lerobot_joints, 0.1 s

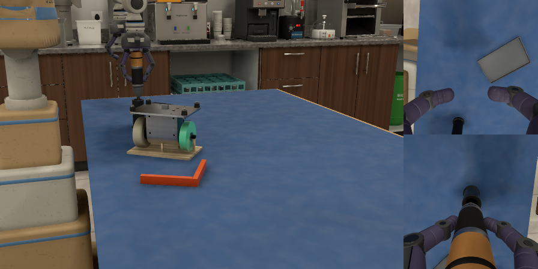R joints 105 -5 -117 92 -60 13 14, 356 -44 927, 0 2 -100, -99 12 0, 29, tips 0 -23 146, 0 23 146. L joints 107 33 -111 117 -72 6 8, 345 229 959, 0 -1 -100, 97 25 0, 39, tips 0 28 130, 0 -28 131. Torso joints 548. Base. Camera 157 -1473 1139, 27 92 -27, 96 -28 0
{"right_j1.pos": 104.9, "right_j2.pos": -5.0, "right_j3.pos": -117.5, "right_j4.pos": 91.6, "right_j5.pos": -59.7, "right_j6.pos": 12.9, "right_j7.pos": 13.9, "right_grip.pos": 23, "right_thumb_x.pos": 0.0, "right_thumb_y.pos": -23.0, "right_thumb_z.pos": 145.9, "right_index_x.pos": 0.0, "right_index_y.pos": 22.9, "right_index_z.pos": 146.0, "left_j1.pos": 106.6, "left_j2.pos": 32.5, "left_j3.pos": -111.4, "left_j4.pos": 117.1, "left_j5.pos": -72.2, "left_j6.pos": 6.0, "left_j7.pos": 7.6, "left_grip.pos": 31, "left_thumb_x.pos": 0.0, "left_thumb_y.pos": 28.4, "left_thumb_z.pos": 130.2, "left_index_x.pos": 0.0, "left_index_y.pos": -27.6, "left_index_z.pos": 130.5, "t1.pos": 548.4, "forward.pos": 0.0, "left.pos": 0.0, "turn_left.pos": 0.0}

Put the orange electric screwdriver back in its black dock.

{"right_j1.pos": 104.0, "right_j2.pos": -5.0, "right_j3.pos": -118.0, "right_j4.pos": 91.3, "right_j5.pos": -59.3, "right_j6.pos": 11.9, "right_j7.pos": 13.7, "right_grip.pos": 11, "right_thumb_x.pos": 0.0, "right_thumb_y.pos": 0.2, "right_thumb_z.pos": 136.8, "right_index_x.pos": 0.0, "right_index_y.pos": -10.9, "right_index_z.pos": 129.1, "left_j1.pos": 106.6, "left_j2.pos": 32.6, "left_j3.pos": -111.4, "left_j4.pos": 117.1, "left_j5.pos": -72.2, "left_j6.pos": 6.0, "left_j7.pos": 7.6, "left_grip.pos": 31, "left_thumb_x.pos": 0.0, "left_thumb_y.pos": 28.6, "left_thumb_z.pos": 130.2, "left_index_x.pos": 0.0, "left_index_y.pos": -27.3, "left_index_z.pos": 130.4, "t1.pos": 548.6, "forward.pos": 0.0, "left.pos": 0.0, "turn_left.pos": 0.0}
